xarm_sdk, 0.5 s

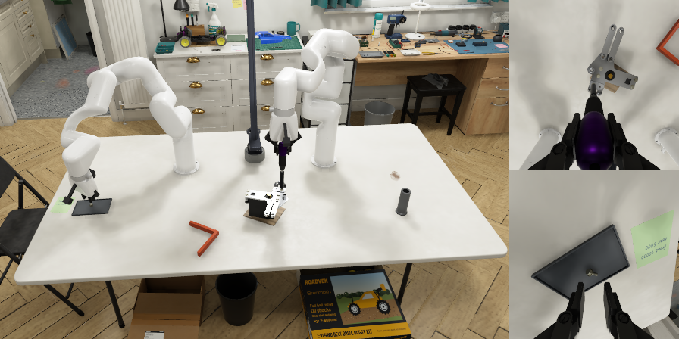R 329 -709 832, -31 -9 -95, -45 -86 23, 26. L 406 85 1067, 2 -1 -100, 0 -100 1, 35. Camera 1769 -91 1938, -82 4 -58, 6 100 -2
right.set_servo_cartesian([328.5, -708.6, 831.5, 166.2, 12.8, -31.0])
right.set_gripper_position(251)
left.set_servo_cartesian([406.2, 84.8, 1067.2, 179.6, -0.9, 0.1])
left.set_gripper_position(339)

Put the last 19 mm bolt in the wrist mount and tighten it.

right.set_servo_cartesian([329.8, -707.7, 829.7, 154.9, 10.2, -52.4])
right.set_gripper_position(274)
left.set_servo_cartesian([406.3, 84.8, 1068.1, 179.6, -0.9, 0.1])
left.set_gripper_position(0)
